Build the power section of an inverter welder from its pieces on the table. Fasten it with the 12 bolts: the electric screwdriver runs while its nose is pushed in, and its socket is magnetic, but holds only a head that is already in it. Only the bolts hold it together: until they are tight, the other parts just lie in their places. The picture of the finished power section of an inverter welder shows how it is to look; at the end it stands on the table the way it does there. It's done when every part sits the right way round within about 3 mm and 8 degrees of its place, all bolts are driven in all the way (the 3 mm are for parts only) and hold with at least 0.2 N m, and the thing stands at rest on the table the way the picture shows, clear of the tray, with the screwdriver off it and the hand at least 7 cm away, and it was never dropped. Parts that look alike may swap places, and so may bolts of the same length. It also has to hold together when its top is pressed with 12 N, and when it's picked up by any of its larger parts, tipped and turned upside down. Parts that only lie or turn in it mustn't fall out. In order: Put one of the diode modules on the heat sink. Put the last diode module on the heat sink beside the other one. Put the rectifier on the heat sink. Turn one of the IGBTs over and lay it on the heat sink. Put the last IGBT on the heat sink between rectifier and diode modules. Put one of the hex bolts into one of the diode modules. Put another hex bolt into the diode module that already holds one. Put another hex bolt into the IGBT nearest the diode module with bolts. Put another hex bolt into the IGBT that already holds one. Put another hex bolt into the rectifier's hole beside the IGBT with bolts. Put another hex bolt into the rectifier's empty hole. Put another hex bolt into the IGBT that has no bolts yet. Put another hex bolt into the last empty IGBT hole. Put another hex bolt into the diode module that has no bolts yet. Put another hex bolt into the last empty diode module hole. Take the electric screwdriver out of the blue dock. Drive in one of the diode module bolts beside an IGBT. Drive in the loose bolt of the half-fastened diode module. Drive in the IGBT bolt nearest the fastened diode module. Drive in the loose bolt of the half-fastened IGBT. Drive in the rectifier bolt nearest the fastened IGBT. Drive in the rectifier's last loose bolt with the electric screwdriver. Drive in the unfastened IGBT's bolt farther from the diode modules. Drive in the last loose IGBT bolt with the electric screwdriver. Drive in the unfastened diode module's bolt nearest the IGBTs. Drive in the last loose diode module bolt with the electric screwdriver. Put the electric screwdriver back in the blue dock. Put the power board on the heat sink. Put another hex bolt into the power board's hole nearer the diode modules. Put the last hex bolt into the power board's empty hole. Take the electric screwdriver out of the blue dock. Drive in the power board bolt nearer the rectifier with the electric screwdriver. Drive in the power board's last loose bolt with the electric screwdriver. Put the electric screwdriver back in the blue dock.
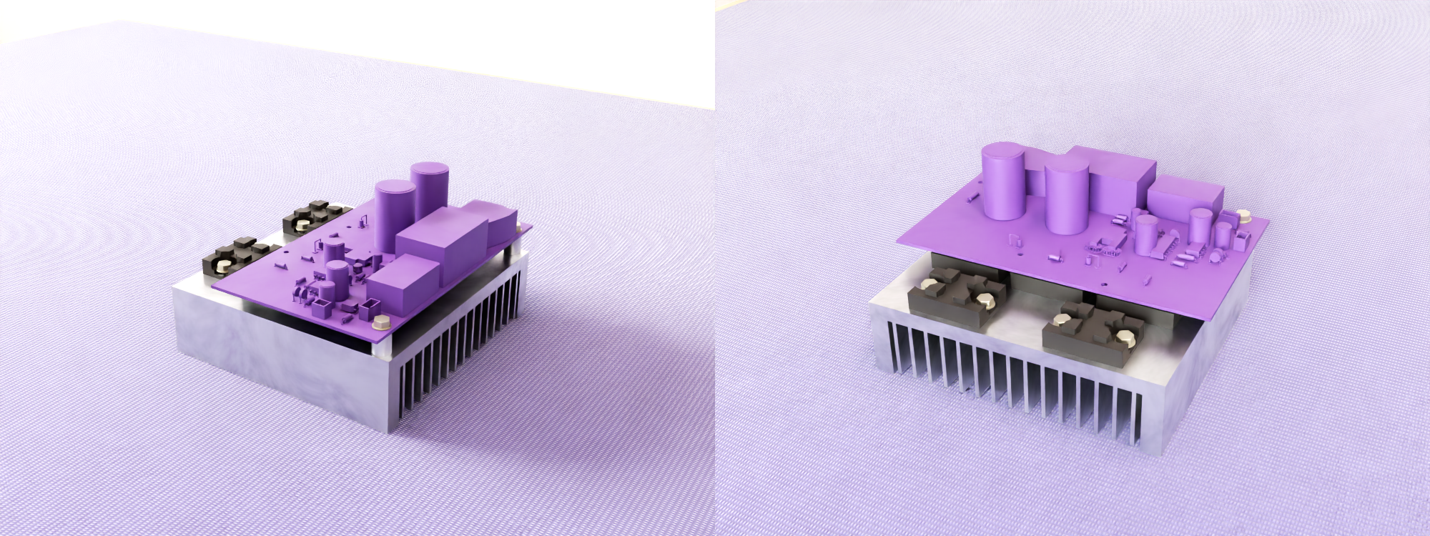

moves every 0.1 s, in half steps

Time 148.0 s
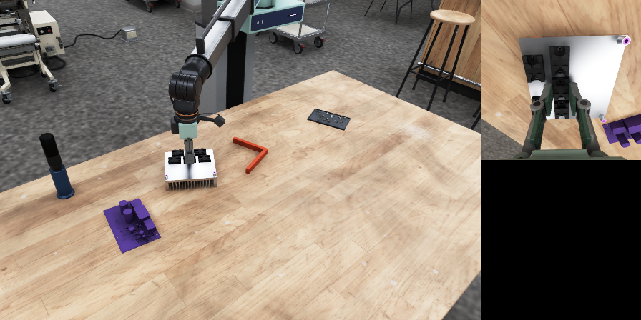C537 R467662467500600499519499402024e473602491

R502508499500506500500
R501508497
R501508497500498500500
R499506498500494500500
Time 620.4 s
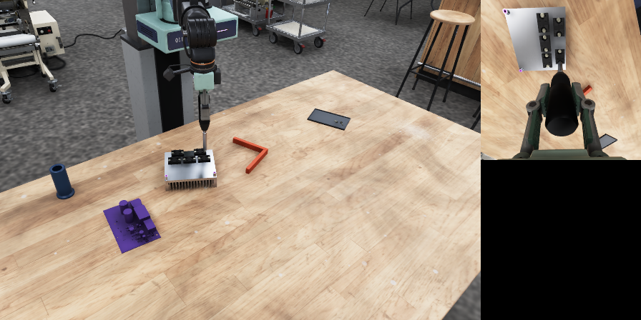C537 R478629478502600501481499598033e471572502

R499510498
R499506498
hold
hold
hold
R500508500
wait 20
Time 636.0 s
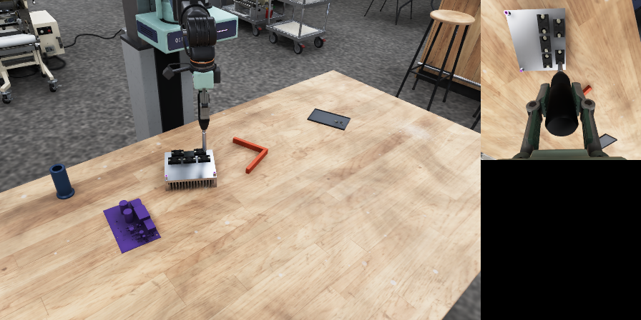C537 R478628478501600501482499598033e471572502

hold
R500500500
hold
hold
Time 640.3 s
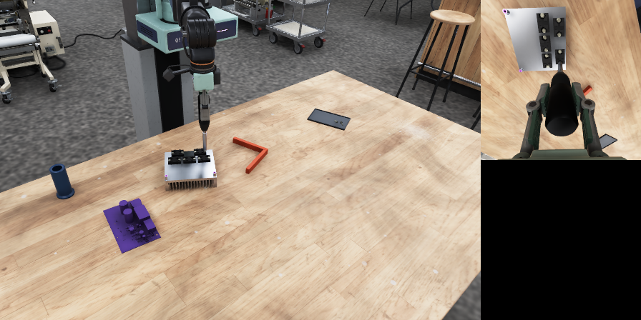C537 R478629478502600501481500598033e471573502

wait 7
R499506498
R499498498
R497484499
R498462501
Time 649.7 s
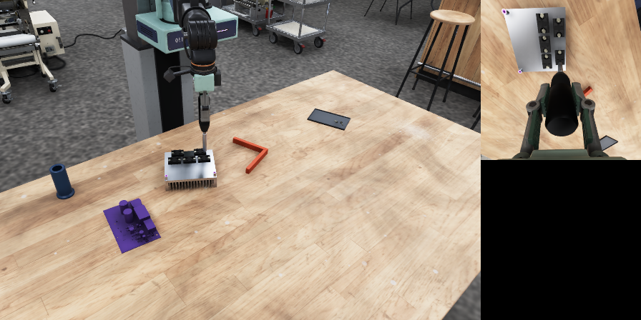C537 R478630478501600501481499598033e472573502

hold
hold
hold
hold
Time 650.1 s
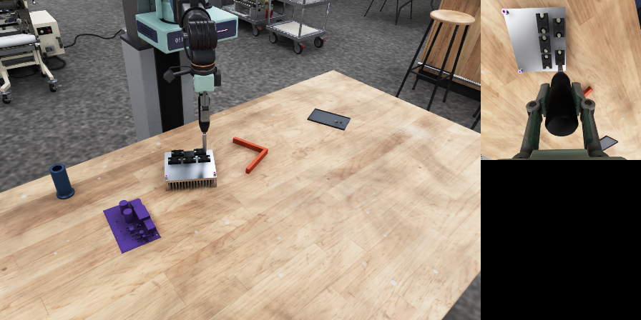C537 R478630478501600501481500598033e472574502

R500508500
hold
hold
hold
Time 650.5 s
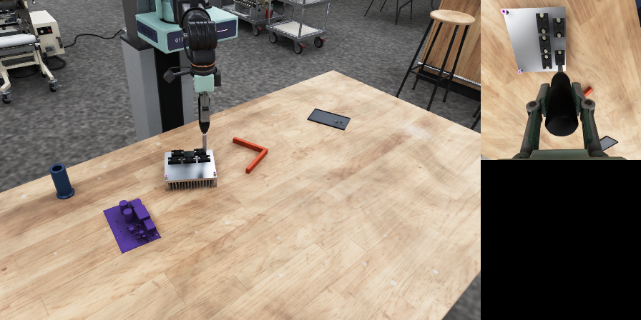C537 R478631478501600501481500598033e472574502

R500508500
hold
hold
hold
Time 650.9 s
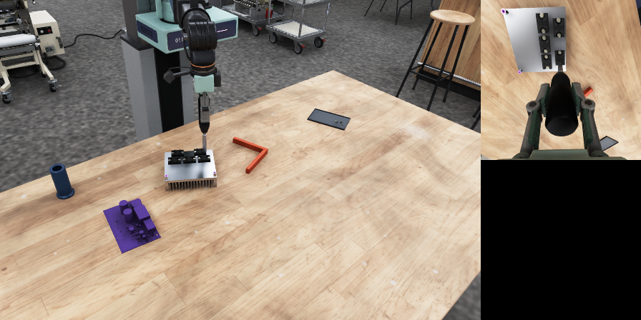C537 R478631478501600501481500598033e472574502

hold
R500508500
hold
hold
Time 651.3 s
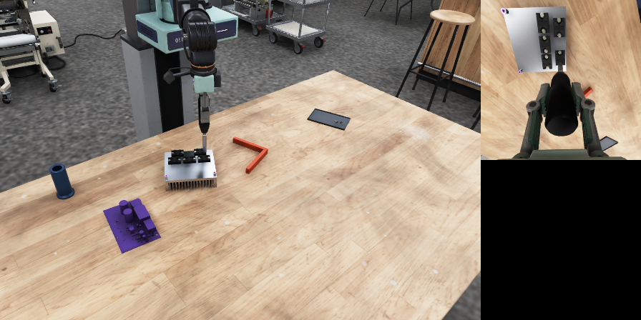C537 R478631478501600501480500598033e471574502

hold
hold
R500508500
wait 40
R500506500
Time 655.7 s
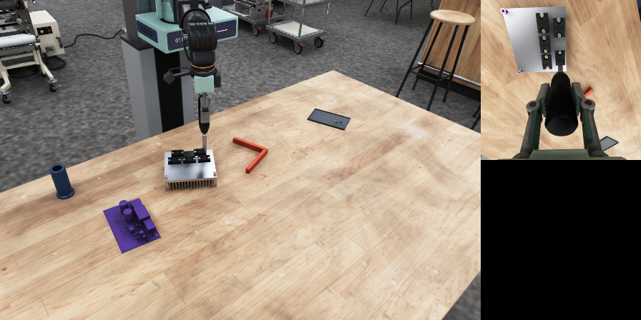C537 R478631478501600501481500598033e471574502

R502498499
R502488499
R494466497
R479446491
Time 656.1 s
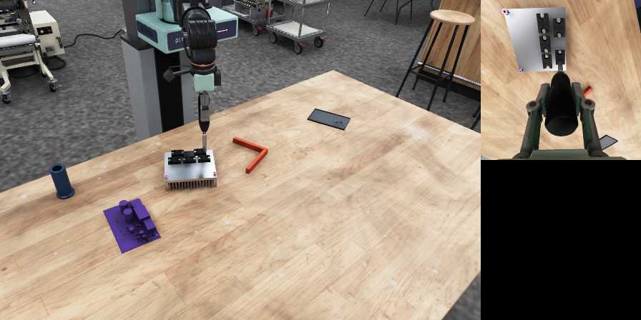C537 R478629478501600501481499598033e472573502

R449438478
R419444466
R391462454
R375472446
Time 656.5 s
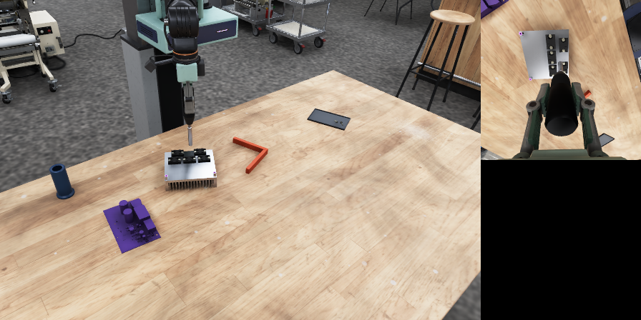C537 R466621472502600501482499598033e463566497

R366480445
R364484442
R364484442
R366482442
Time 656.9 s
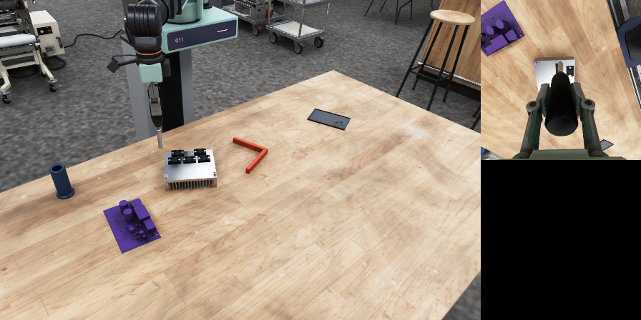C537 R447618464502600501482499598033e445563489

R366484442
R366486442
R365488441
R366486442
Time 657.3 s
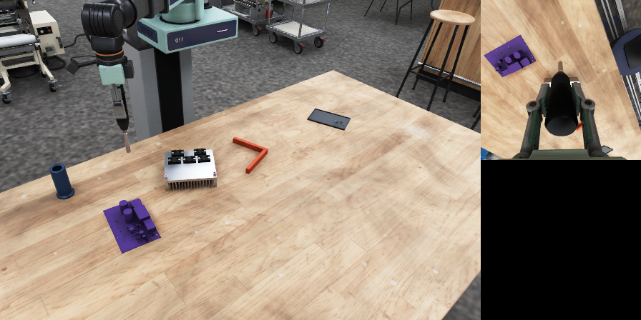C537 R424616454502600501481499598033e427562479

R365486443
R364484442
R361484441
R361484441
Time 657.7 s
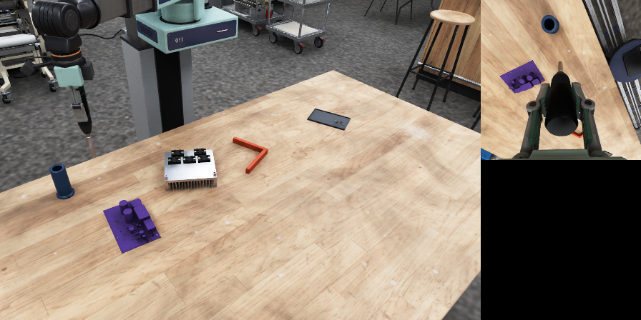C537 R405614445502600501481499598033e409560469

R374488447
R393492453
R423498465
R449504478
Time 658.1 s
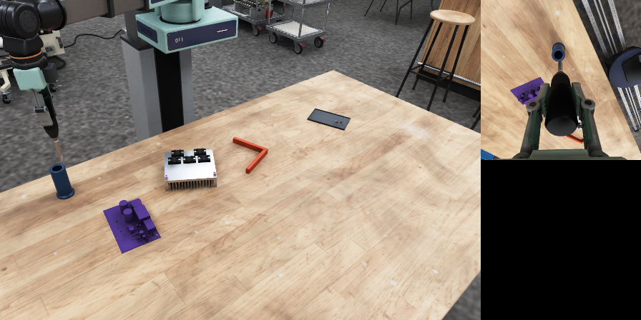C537 R386613437502600501481499598033e393558461

R471506489
hold
hold
hold
hold
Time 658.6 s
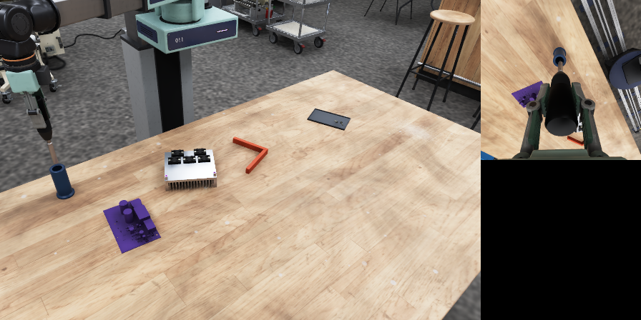C537 R384614436501600501482499598033e390559459

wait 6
R500504500
R500514500
R500534500
R500550500
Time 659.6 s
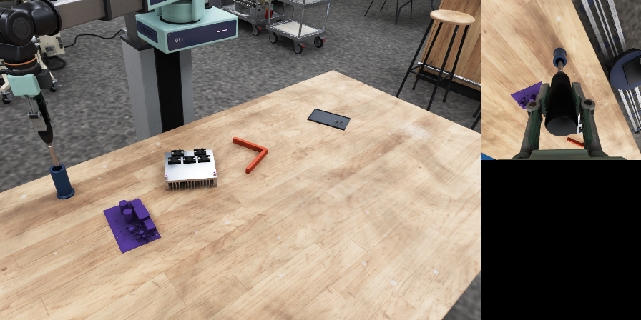C537 R384617436501600501482499598033e390561459

R500564500
R501570497
R501572497
R502570496
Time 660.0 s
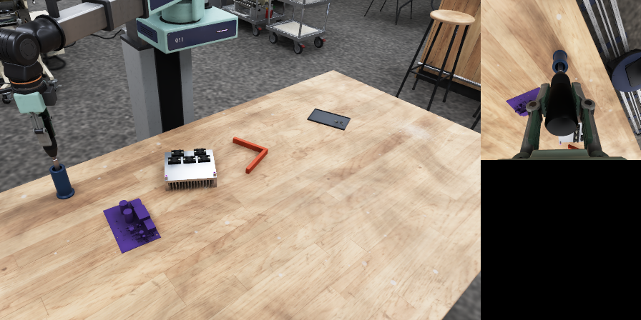C537 R384628436501600501481499598033e390570459

R501558497
R499542498
hold
R498510501
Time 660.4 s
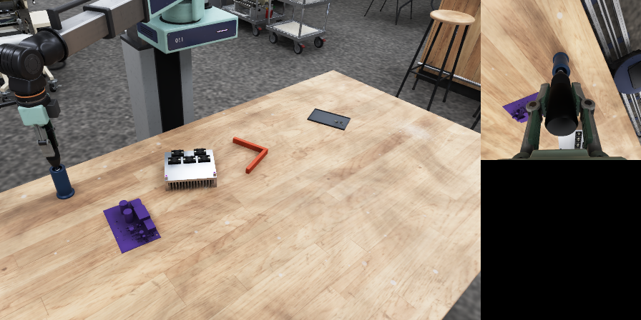C537 R384635435501600501481499598033e390577458

hold
hold
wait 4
R501500502
R499504503
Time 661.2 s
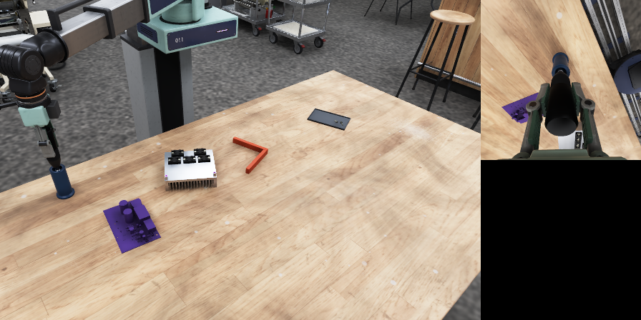C537 R384636435501600501481499598033e390578459

R499508503
R499512503
R500516500
R500518500
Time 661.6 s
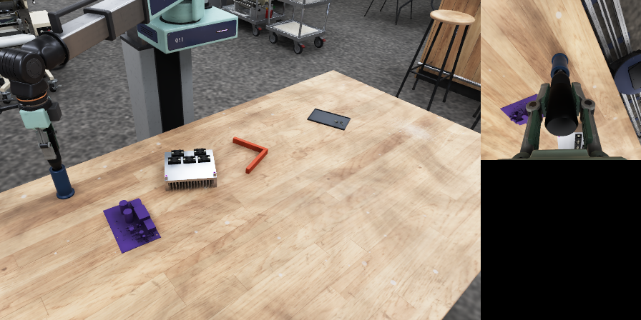C537 R383638436501600501481499598033e390580459

R500518500
R500518500
R500518500
R501518502
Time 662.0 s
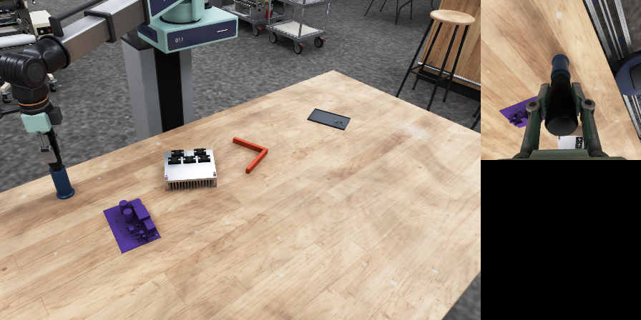C537 R383640436501600501481499598033e390582459

R500498500
hold
hold
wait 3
R500500500500500500517
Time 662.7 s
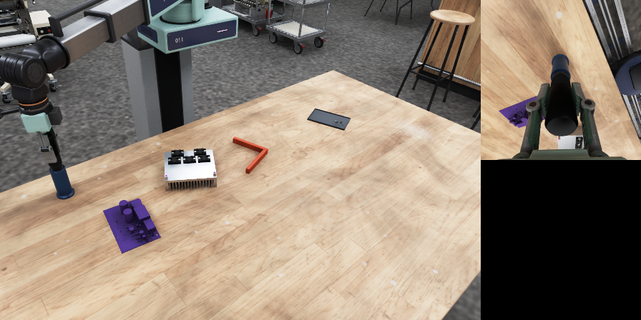C537 R383640435501600501481499598033e390582459

hold
hold
hold
hold
